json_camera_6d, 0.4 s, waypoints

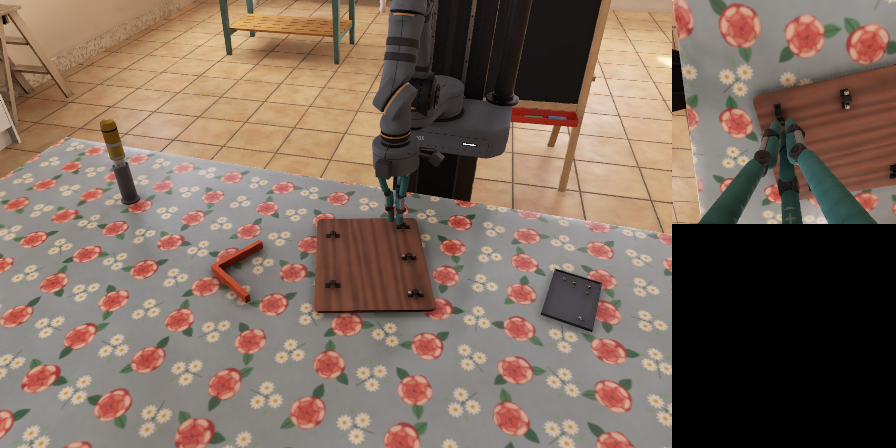R 143 -19 1213, 8 80 60, 50 48 -72, 10. Base. Camera 766, -1 -80 -60
{"arm": {"position": [0.143, -0.019, 1.213], "rotation": [0.859, -0.359, 0.364, 0.505, 0.482, -0.716], "gripper": 0.010}, "base": [0.000, 0.000, 0.000]}

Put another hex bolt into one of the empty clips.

{"arm": {"position": [0.142, -0.023, 1.219], "rotation": [0.859, -0.362, 0.361, 0.505, 0.487, -0.712], "gripper": 0.008}, "base": [0.000, 0.000, 0.000]}
